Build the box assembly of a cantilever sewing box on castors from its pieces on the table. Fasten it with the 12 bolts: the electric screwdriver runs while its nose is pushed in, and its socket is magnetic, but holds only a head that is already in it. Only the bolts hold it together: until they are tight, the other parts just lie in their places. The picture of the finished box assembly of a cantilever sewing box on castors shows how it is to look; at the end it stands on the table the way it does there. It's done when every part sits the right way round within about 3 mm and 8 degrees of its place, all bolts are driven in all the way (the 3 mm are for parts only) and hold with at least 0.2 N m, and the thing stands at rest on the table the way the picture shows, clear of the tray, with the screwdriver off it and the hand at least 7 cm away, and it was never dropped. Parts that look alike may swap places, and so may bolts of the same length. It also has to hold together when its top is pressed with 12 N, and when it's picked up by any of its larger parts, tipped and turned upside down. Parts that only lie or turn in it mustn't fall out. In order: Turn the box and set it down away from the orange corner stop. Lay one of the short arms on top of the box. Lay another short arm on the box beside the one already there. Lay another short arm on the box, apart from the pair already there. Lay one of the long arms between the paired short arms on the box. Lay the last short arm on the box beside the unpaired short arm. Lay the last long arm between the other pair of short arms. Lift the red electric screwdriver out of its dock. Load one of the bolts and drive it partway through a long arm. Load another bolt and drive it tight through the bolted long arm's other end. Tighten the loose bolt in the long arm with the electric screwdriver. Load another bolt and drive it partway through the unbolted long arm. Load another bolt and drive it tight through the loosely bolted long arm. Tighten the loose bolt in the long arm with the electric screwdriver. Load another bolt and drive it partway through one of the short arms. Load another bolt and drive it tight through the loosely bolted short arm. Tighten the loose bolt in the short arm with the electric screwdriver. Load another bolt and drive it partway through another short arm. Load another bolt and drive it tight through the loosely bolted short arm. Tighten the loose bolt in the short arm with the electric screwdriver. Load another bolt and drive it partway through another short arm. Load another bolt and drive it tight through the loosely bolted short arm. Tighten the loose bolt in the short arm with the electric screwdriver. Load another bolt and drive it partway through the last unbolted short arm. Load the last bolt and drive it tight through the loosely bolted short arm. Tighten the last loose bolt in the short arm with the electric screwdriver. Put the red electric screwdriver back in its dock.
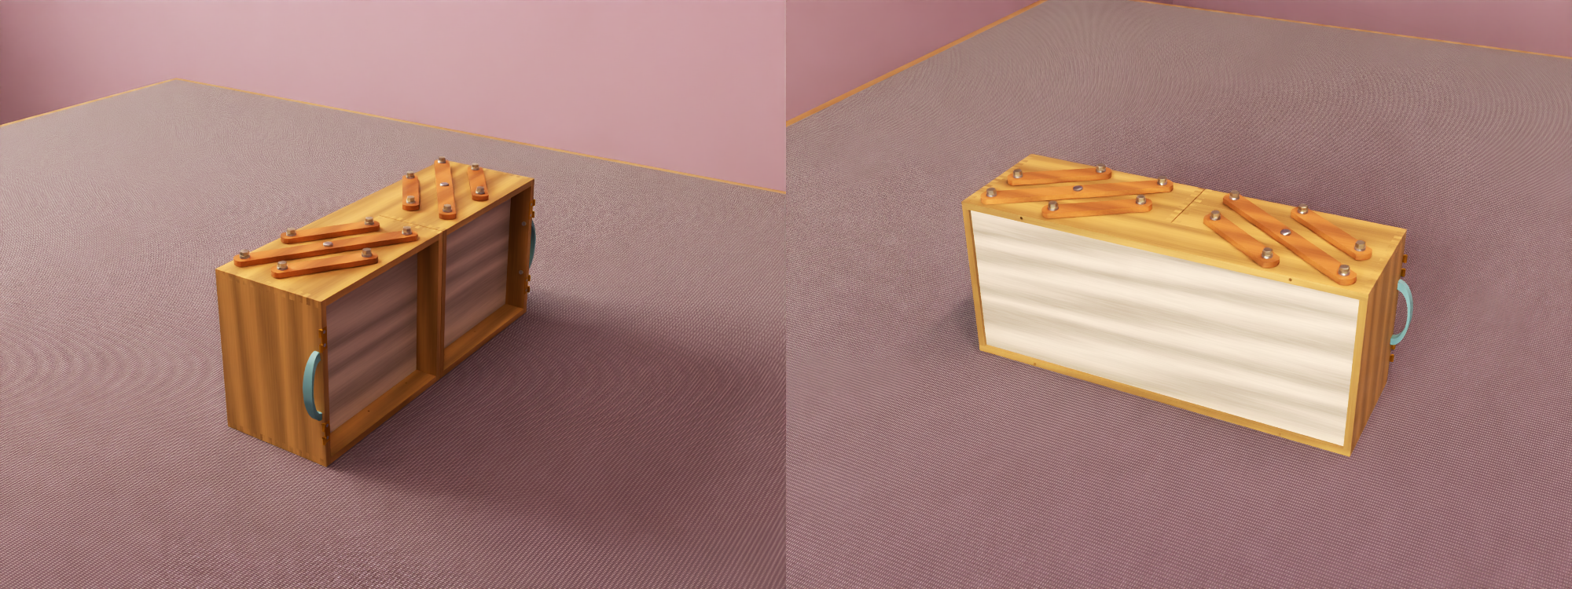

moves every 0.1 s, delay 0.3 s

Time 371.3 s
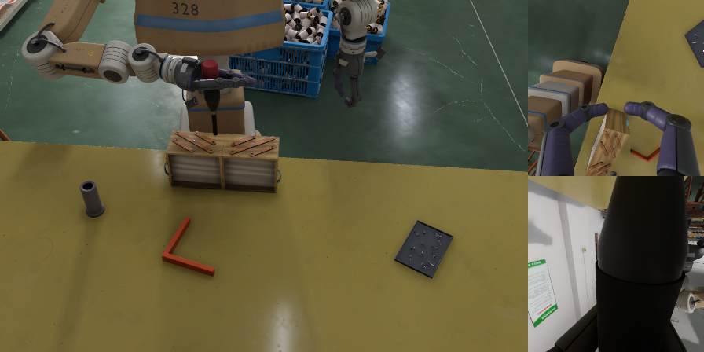C544 R489661482592499460540500592000t500523643i500530658e370669526 L552694517500600500532500405020t500519630i500482630e582609560

Rt500538460 B501509490
Rt500539458 B501510490
Rt500538460 B501511490
Rt500539458 B501511489
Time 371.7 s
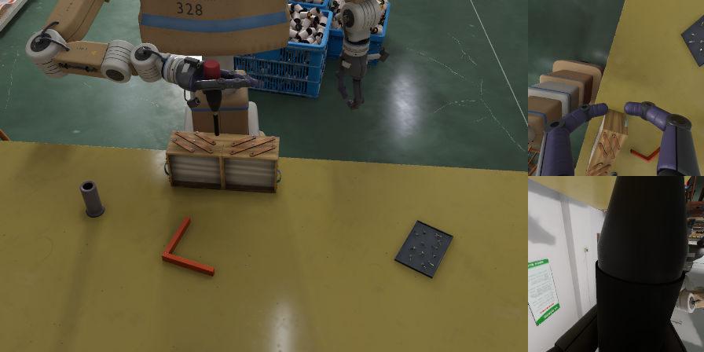C544 R489661481591499458542500591000t500523643i500530658e372669528 L554694515500600500529500404020t500519630i500482630e585609557

Rt500538460 B501511489
Rt500539458 B501511489
Rt500538460 B501511489
Rt500539458 B501511489
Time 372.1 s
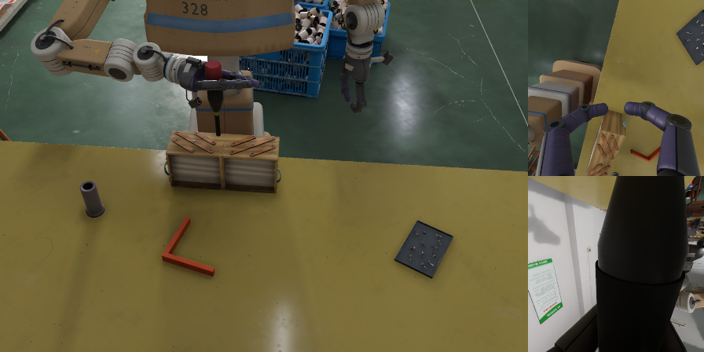C544 R490661480590499455545500590000t500523643i500530658e374669531 L555694512500600500526500404020t500519630i500482630e588609553

Rt500538460 B501511489
Rt500539458 B501511489
Rt500538460 B501510490
Rt500539458 B501510490
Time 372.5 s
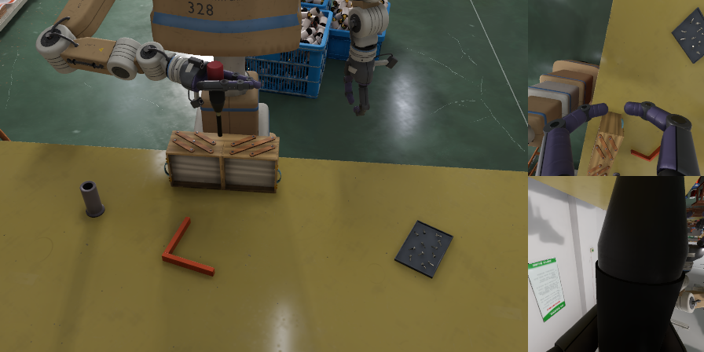C544 R491661479588499453547500588000t500523643i500530658e377669534 L557694509500600500523500403020t500519630i500482630e591609549

Rt500538460 B500509491
Rt500539458 B500508491
Rt500538460 B501508492
Rt500539458 B501508493
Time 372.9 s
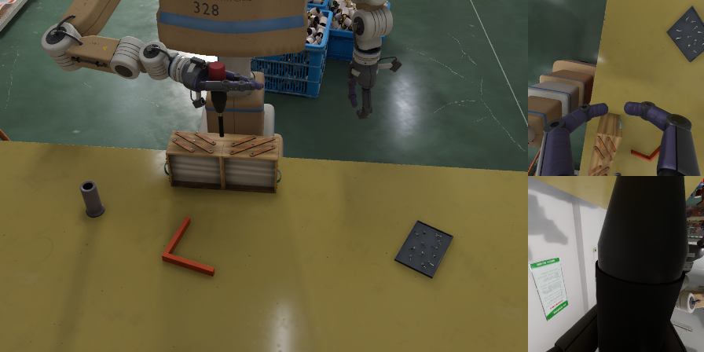C544 R491661478587499450550500587000t500523643i500530658e379669537 L559694506500600500520500402020t500519630i500482630e593609545

Rt500538460 B501506494
Rt500539458 B500505494
Rt500538460 B500505495
Rt500539458 B500504497
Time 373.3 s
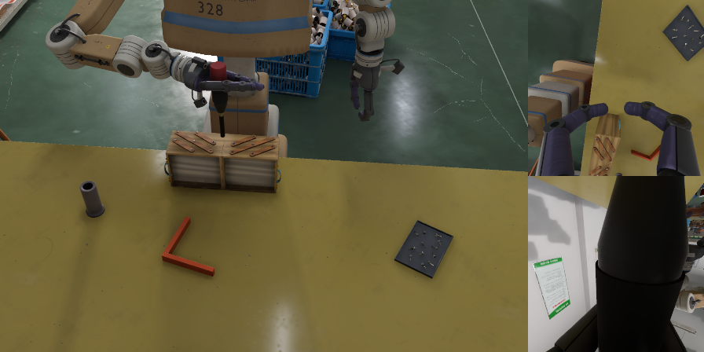C544 R492661478585499448552500585000t500523643i500530658e381669539 L560694504500600500518500402020t500519630i500482630e595609542

Rt500538460 B501502498
Rt500539458
Rt500538460 B500501499
Rt500539458
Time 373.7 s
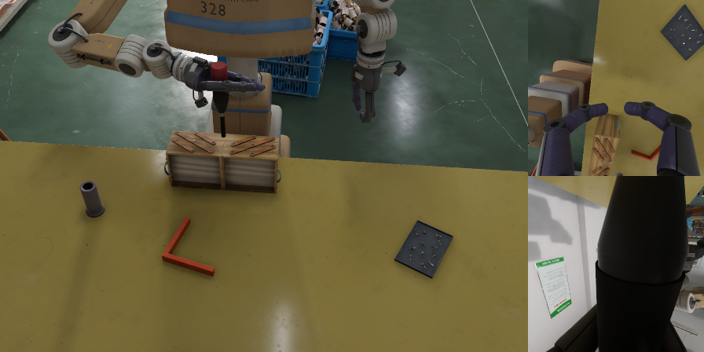C544 R492661477585499447553500585000t500523643i500530658e382669540 L560694503500600500517500401020t500519630i500482630e597609540

Rt500538459 B500502498
Rt500539458 B500503497
Rt500538459 B499504496
Rt500539458 B499504496
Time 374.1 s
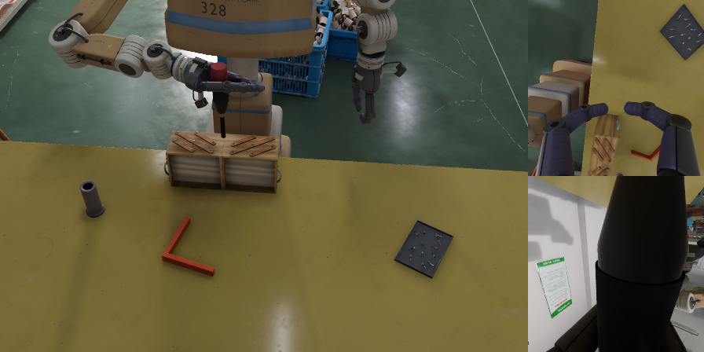C544 R492661477584499446554500584000t500523643i500530658e382669540 L560694502500600500516500401020t500519630i500482630e597609540

Rt500538459 B500505494
Rt500539458 B500506493
Rt500538459 B499508493
Rt500539458 B499508492
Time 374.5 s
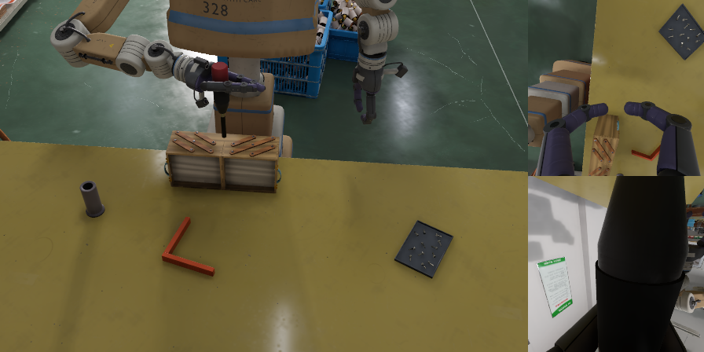C544 R492661477584499446554500584000t500523643i500530658e383669541 L561694501500600500515500401020t500519630i500482630e598609539

Rt500538460 B499509491
Rt500539458 B499509491
Rt500538460 B499510490
Rt500539458 B499511489
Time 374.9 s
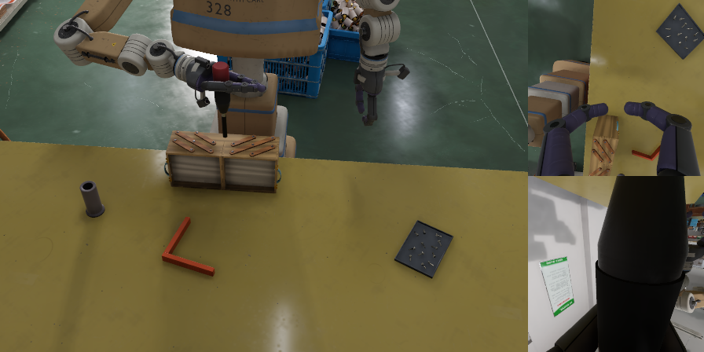C544 R493661477583499444556500583000t500523643i500530658e385669543 L562694500500600500513500401020t500519630i500482630e599609536

Rt500538460 B499511489
Rt500539458 B500511489
Rt500538460 B500511489
Rt500539458 B499511489
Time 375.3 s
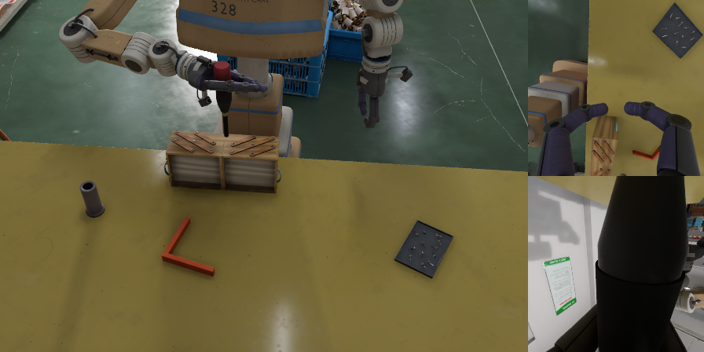C544 R493661477581499441559500581000t500523643i500530658e387669546 L563694498500600500510500401020t500519630i500482630e602609533

Rt500538460 B499511489
Rt500539458 B499511489
Rt500538460 B499511489
Rt500539458 B499511489
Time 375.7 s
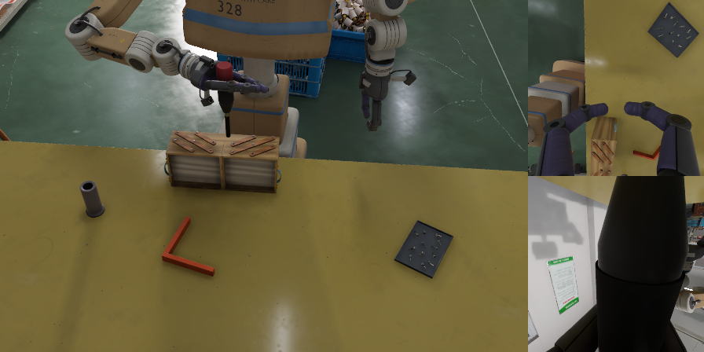C544 R494661476579499439561500579000t500523643i500530658e390669549 L564694495500600500507500400020t500519630i500482630e604609529

Rt500538460 B499510490
Rt500539458 B499509491
Rt500538460 B499508491
Rt500539458 B499508492
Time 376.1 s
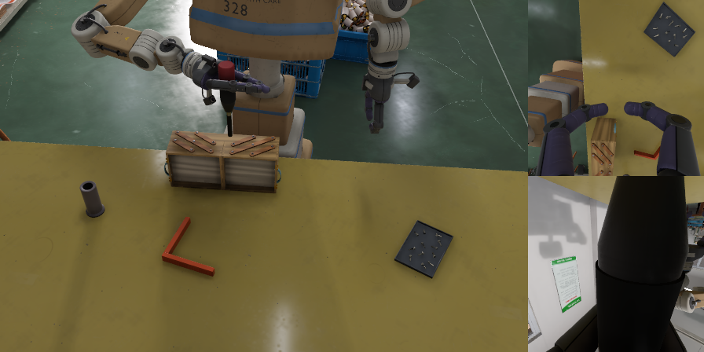C544 R494661477577499436564500577000t500523643i500530658e393669553 L565694493500600500504500400020t500519630i500482630e606609525

Rt500538460 B500507493
Rt500539458 B500507493
Rt500538460 B500506494
Rt500539458 B499504496
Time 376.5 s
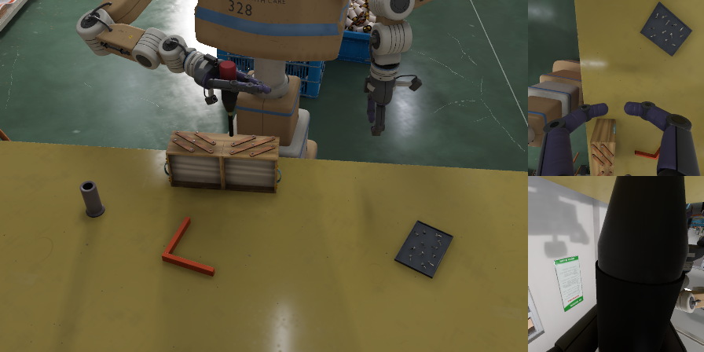C544 R495661476575499434566500575000t500523643i500530658e396669555 L566694491500600500501500400020t500519630i500482630e608609522

Rt500538460 B499503497
Rt500539458 B500503497
Rt500538460
Rt500539458
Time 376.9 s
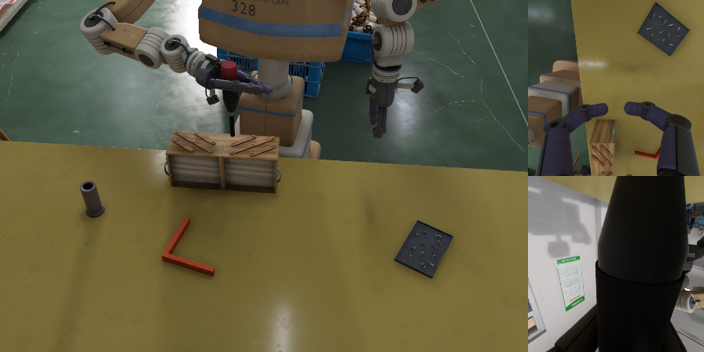C544 R495661476574499433567500574000t500523643i500530658e397669556 L567694489500600500500500400020t500519630i500482630e609609520

Rt500538460 B500501499
Rt500539458 B499502498
Rt500538460 B499503496
Rt500539458 B499505495
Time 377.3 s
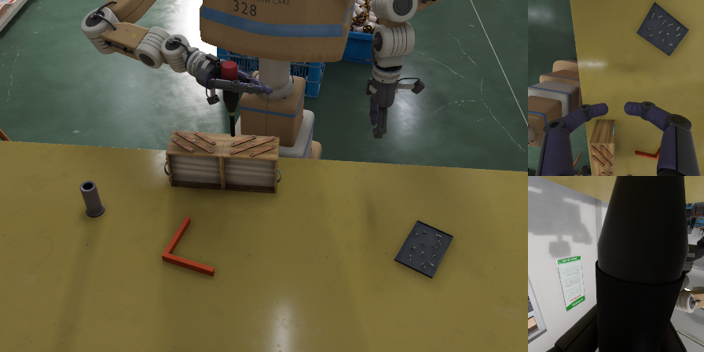C544 R495661476574499433567500574000t500523643i500530658e398669557 L567694489500600500499500400020t500519630i500482630e609609520

Rt500538460 B498506494
Rt500539458 B498507493
Rt500538460 B498508492
Rt500539458 B498509491
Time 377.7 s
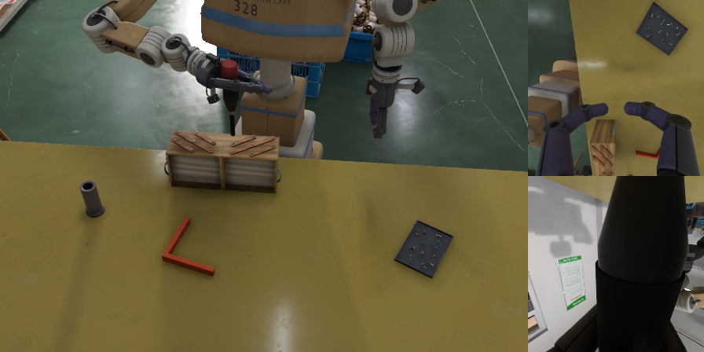C544 R495661476573499432568500573000t500523643i500530658e399669558 L567694488500600500498500400020t500519630i500482630e610609519

Rt500538460 B497509490
Rt500539458 B497510490
Rt500538460 B497511489
Rt500539458 B498511489
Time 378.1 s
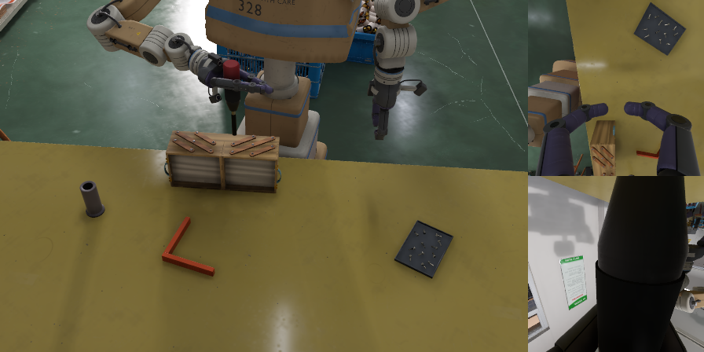C544 R496661477572499430570500572000t500523643i500530658e401669561 L568694487500600500496500400020t500519630i500482630e611609516

Rt500538460 B498511489
Rt500539458 B497510490
Rt500538460 B497510490
Rt500539458 B498509490
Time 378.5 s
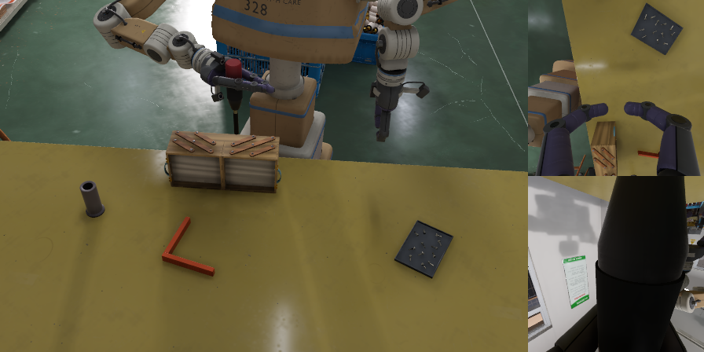C544 R497661477570499428572500570000t500523643i500530658e405669564 L569694485500600500493500400020t500519630i500482630e613609513

Rt500538460 B498509491
Rt500539458 B498508492
Rt500538460 B498507493
Rt500539458 B499506494
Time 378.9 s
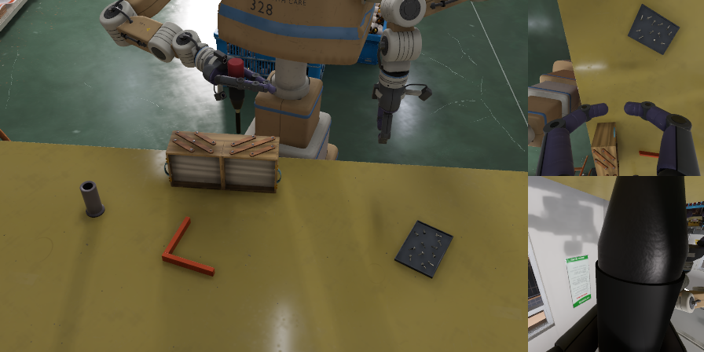C544 R497661478567499426574500567000t500523643i500530658e408669567 L570694484500600500490500401020t500519630i500482630e615609510

Rt500538460 B499504496
Rt500539458 B499503497
Rt500538460
Rt500539458 B500501499
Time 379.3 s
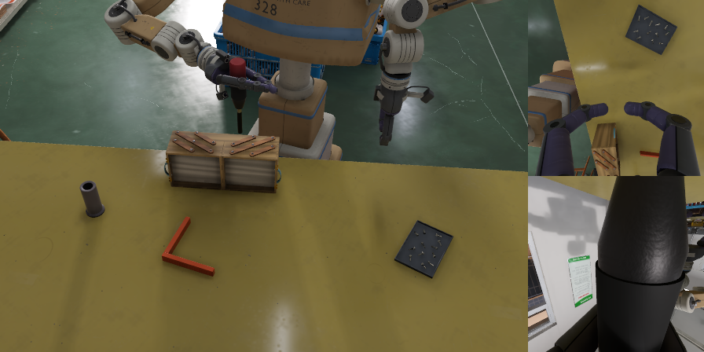C544 R498661478566499425575500566000t500523643i500530658e410669569 L570694482500600500488500401020t500519630i500482630e616609508

Rt500538460 B499502498
Rt500539458 B499504496
Rt500538460 B499506494
Rt500539458 B498508492
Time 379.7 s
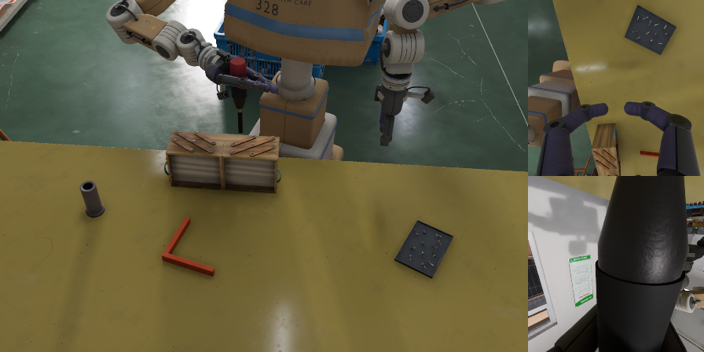C544 R498661478565499424576500565000t500523643i500530658e411669570 L571694482500600500487500401020t500519630i500482630e616609507

Rt500538460 B497509491
Rt500539458 B497509490
Rt500538460 B498509490
Rt500539458 B498508491
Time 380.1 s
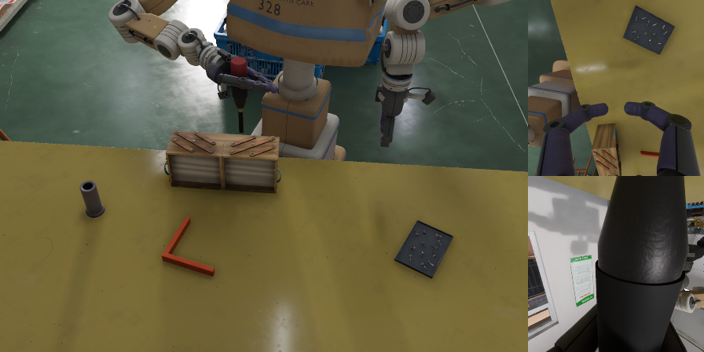C544 R498661478564499423577500564000t500523643i500530658e413669571 L571694481500600500485500401020t500519630i500482630e617609506

Rt500538460 B498507493
Rt500539458 B499505496
Rt500538460 B500503498
Rt500539458
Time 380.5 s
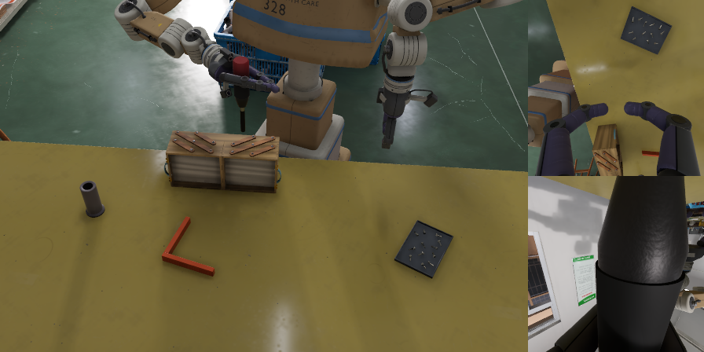C544 R499661479562499421579500562000t500523643i500530658e416669574 L572694479500600500483500402020t500519630i500482630e618609503

Rt500538460 B499501498
Rt500539458 B498502497
Rt500538460 B498504496
Rt500539458 B498505495
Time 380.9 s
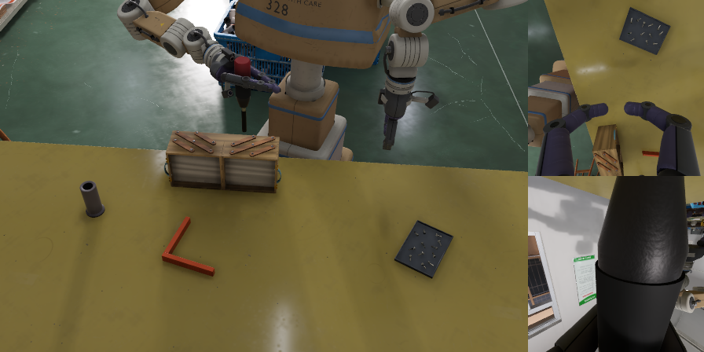C544 R499661478561499421579500561000t500523643i500530658e417669575 L572694479500600500482500402020t500519630i500482630e619609502

Rt500538460 B497506493
Rt500539458 B497507492
Rt500538460 B497508491
Rt500539458 B496509490
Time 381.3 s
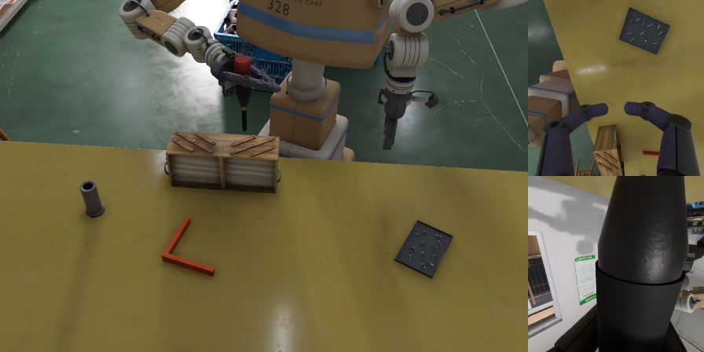C544 R500661479560499420580500560000t500523643i500530658e419669576 L572694479500600500481500402020t500519630i500482630e620609501

Rt500538460 B495509490
Rt500539458 B496510490
Rt500538460 B496510489
Rt500539458 B495510489
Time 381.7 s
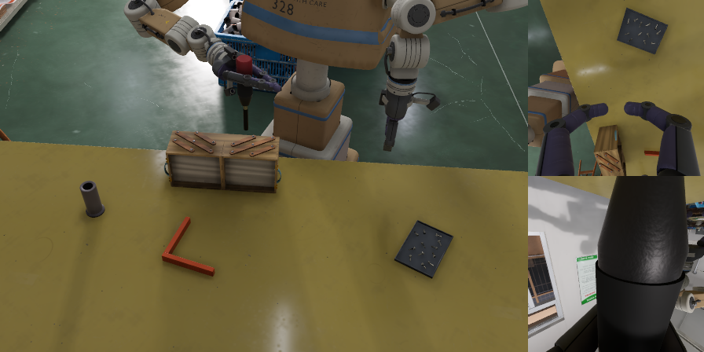C544 R500661480558499419581500558000t500523643i500530658e422669579 L573694478500600500478500402020t500519630i500482630e621609499

Rt500538460 B495510490
Rt500539458 B496510490
Rt500538460 B496509490
Rt500539458 B496508491
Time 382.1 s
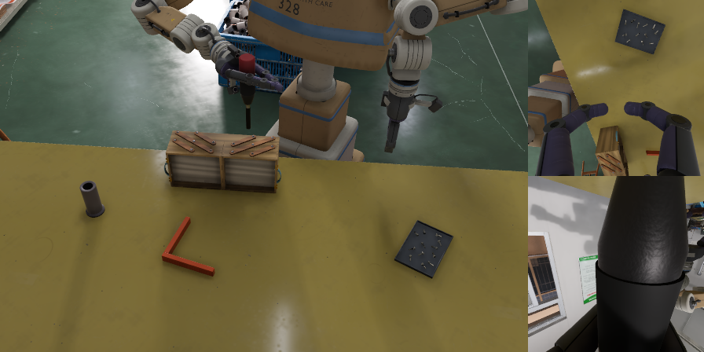C544 R501661481556499417583500556000t500523643i500530658e426669583 L574694476500600500475500403020t500519630i500482630e622609496

Rt500538460 B496508491
Rt500539458 B497507492
Rt500538460 B497506493
Rt500539458 B498505495
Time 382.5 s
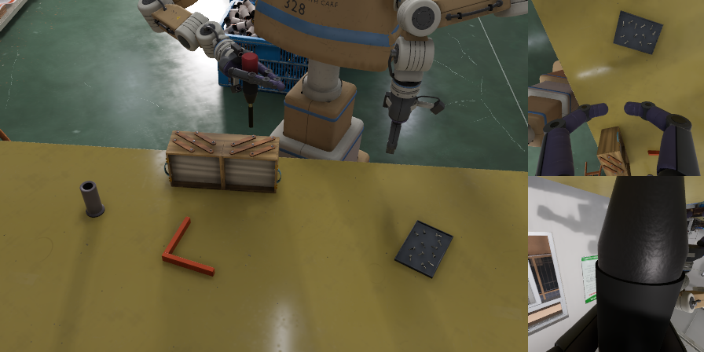C544 R502661482553499415585500553000t500523643i500530658e430669586 L574694475500600500472500404020t500519630i500482630e623609494

Rt500538460 B498504496
Rt500539458
Rt500538460
Rt500539458 B500501499
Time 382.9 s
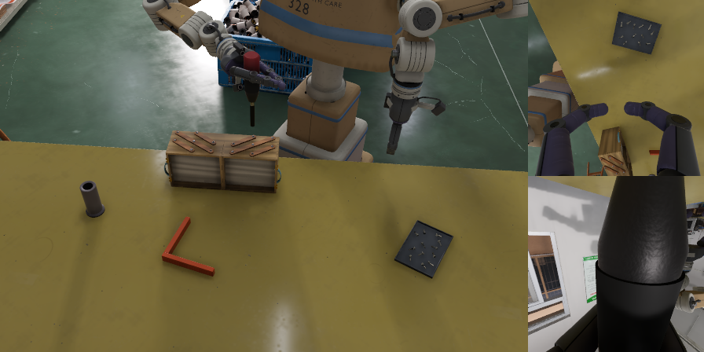C544 R503661483552499414586500552000t500523643i500530658e432669588 L575694475500600500471500404020t500519630i500482630e624609492

Rt500538460 B499503497
Rt500539458 B498505495
Rt500538460 B497506493
Rt500539458 B496508491
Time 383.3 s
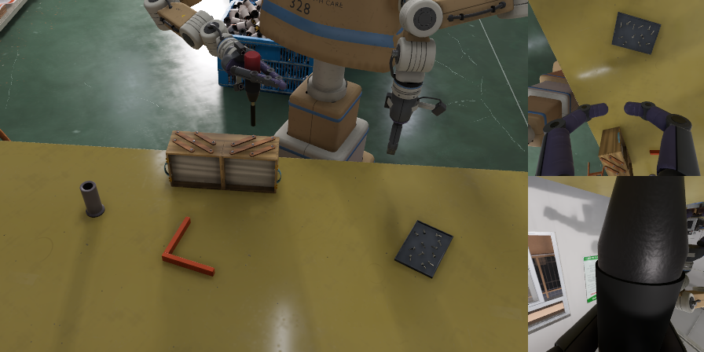C544 R503661483551499414586500551000t500523643i500530658e433669589 L575694475500600500470500405020t500519630i500482630e624609492

Rt500538460 B496509490
Rt500539458 B496509490
Rt500538460 B496508491
Rt500539458 B497507492
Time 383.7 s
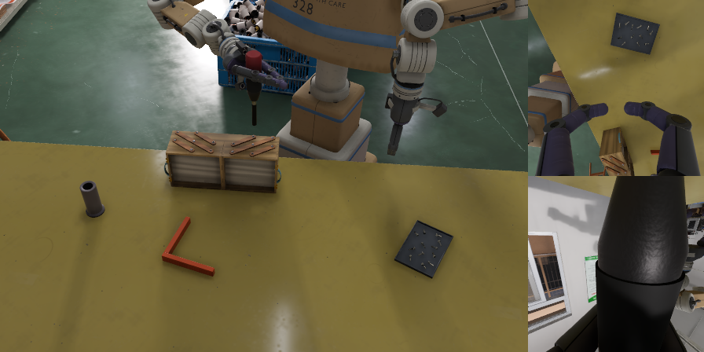C544 R503661484550499413587500550000t500523643i500530658e436669591 L575694474500600500468500405020t500519630i500482630e625609490

Rt500538460 B498506494
Rt500539458 B498504496
Rt500538460
Rt500539458
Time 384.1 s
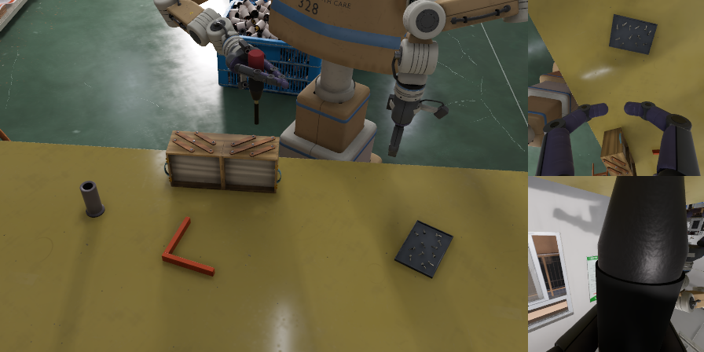C544 R504661485547499412588500547000t500523643i500530658e439669593 L576694473500600500466500406020t500519630i500482630e626609488

Rt500538460
Rt500539458
Rt500538460
Rt500539458
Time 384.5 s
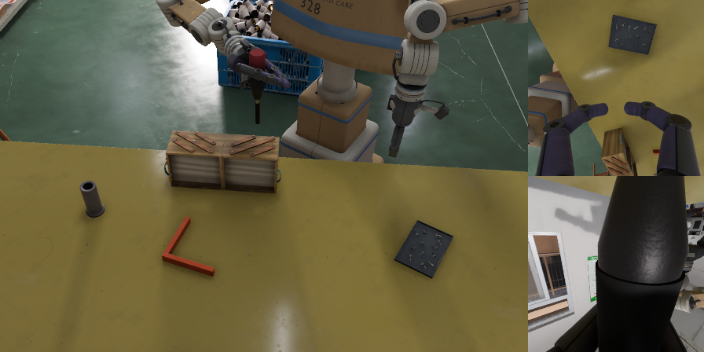C544 R504661485547499412588500547000t500523643i500530658e440669594 L576694473500600500465500406020t500519630i500482630e626609487

Rt500538460
Rt500539458
Rt500538460
Rt500539458
R500498502500500500500t500538460
Rt500539458
Rt500538460
Rt500539458
Rt500538460
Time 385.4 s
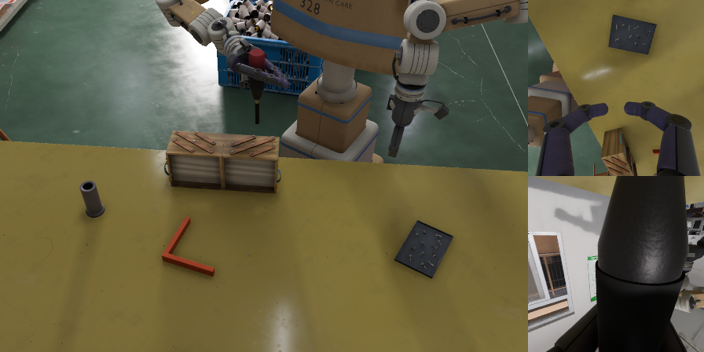C544 R504661485547499412588500547000t500523643i500530658e440669594 L576694473500600500465500406020t500519630i500482630e626609487

Rt500539458
Rt500538460
Rt500539458
Rt500538460
Rt500539458
Rt500538460
Rt500539458
Rt500538460
Rt500539458
Rt500538460
Rt500539458
Rt500538460
Rt500539458
Rt500538460
Rt500539458
Rt500538460
Rt500539458
Rt500538460
Rt500539458
Rt500538460
Rt500539458
Rt500538460
Rt500539458
Rt500538460
Rt500539458
Rt500538460
Rt500539458
Rt500538460
Rt500539458
Rt500538460
Rt501539458
Rt500538460
Rt501539458
Rt501538460
Rt501539458
Rt501538460
Rt501539458
Rt501538460
Rt501539458
Rt501538460
Rt501539458
Rt501538460
Rt501539458
Rt501538460
Rt501539458
Rt501538460
Rt501539458
Rt501538460
Rt501539458
Rt501538460
Rt501539458
Rt501538460
Rt501539458
Rt501538460
Rt501539458
Rt501538460
Rt501539458
Rt501538460
Rt501539458
Rt501538460
Rt501539458
Rt501538460
Rt501539458
Rt501538460
Rt501539458
Rt501538460
Rt501539458
Rt501538460
Rt501539458
Rt501538460
Rt501539458
Rt501538460
Rt501539458
Rt501538460
Rt501539458
Rt501538460
Rt501539458
Rt501538460
Rt501539458
Rt501538460
Rt501539458
Rt501538460
Rt501539458
Rt501538460
Rt501539458
Rt501538460
Rt501539458
Rt501538460
Rt501539458
Rt501538460
Rt501539458
Rt501538460
Rt501539458 Lt500499500
R500497501t501538460 L502502501500496500500
R500495500t501539458 L505507499499490500500t500497500i500502500
R499494496501501500500t501538460 L509516497499481500500t500498499i500502499
R497495490501502500500t501539458 L514524495499471500500t500497498i500504498
R495499481501504501500t501538460 L516529494498465501500t500497498i500505498
